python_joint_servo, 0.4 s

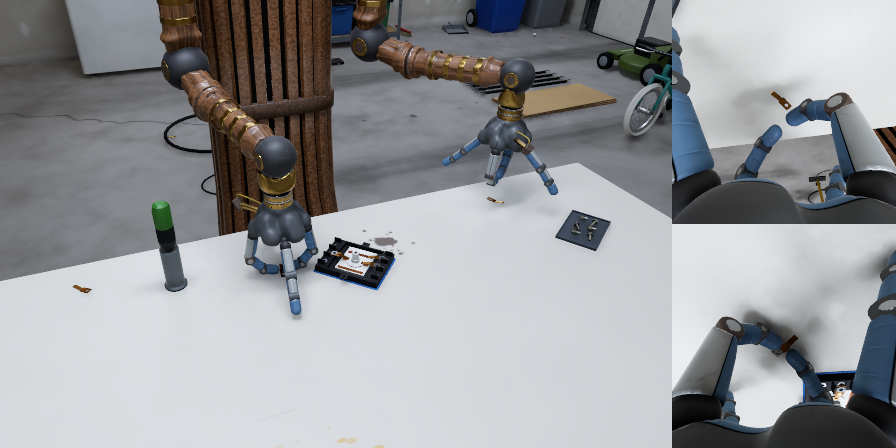R joints -13 -7 -3 94 0 -86 -69, 461 -135 0, 0 0 -100, 10 100 0, 15, tips 0 -17 163, 146 0 158, 0 18 163, -146 0 157. L joints 3 -13 30 105 6 -94 94, 364 484 60, 0 0 -100, 59 -81 0, 15, tips 0 17 162, 146 0 157, 0 -17 163, -143 0 160. Torso joints 583. Base. Camera 1364 -362 745, -77 30 -56, 36 93 1
right.servo_j([-0.219, -0.128, -0.044, 1.634, -0.004, -1.503, -1.212])
right.gripper.move(0.015)
right.move_thumb(0.000, -0.017, 0.163)
right.move_index(0.146, 0.000, 0.158)
right.move_middle(0.000, 0.018, 0.163)
right.move_ring(-0.146, 0.000, 0.157)
left.servo_j([0.060, -0.223, 0.523, 1.835, 0.111, -1.639, 1.635])
left.gripper.move(0.015)
left.move_thumb(0.000, 0.017, 0.162)
left.move_index(0.146, 0.000, 0.157)
left.move_middle(0.000, -0.017, 0.163)
left.move_ring(-0.143, 0.000, 0.160)
torso.move(0.583)
base.move(0.000, 0.000, 0.000)

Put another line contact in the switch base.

right.servo_j([-0.219, -0.125, -0.044, 1.627, -0.003, -1.499, -1.212])
right.gripper.move(0.008)
right.move_thumb(0.000, -0.015, 0.161)
right.move_index(0.140, 0.000, 0.163)
right.move_middle(0.000, 0.014, 0.160)
right.move_ring(-0.138, 0.000, 0.163)
left.move_thumb(0.000, 0.017, 0.163)
left.move_ring(-0.147, 0.000, 0.156)
